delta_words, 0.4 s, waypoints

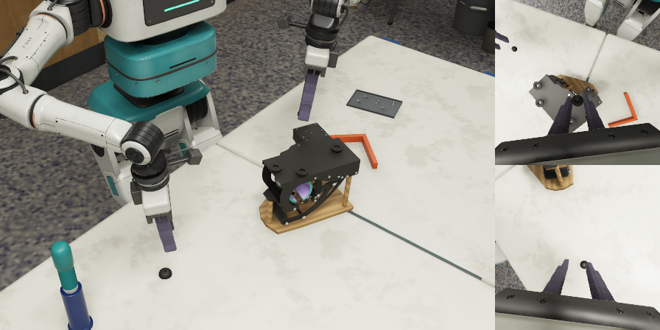R -149 877 850, 10 99 9, 18 7 -98, 44. L 143 748 1124, -12 99 -10, 14 12 98, 28. Base. Camera 971, 1 63 78, 100 -2 0

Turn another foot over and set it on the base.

R left 10 down 38 near 24 tipnear 5 tipleft 6 L right 13 down 16 near 3 tipaway 6 ccw 1 tipright 7 close 3 B500500500
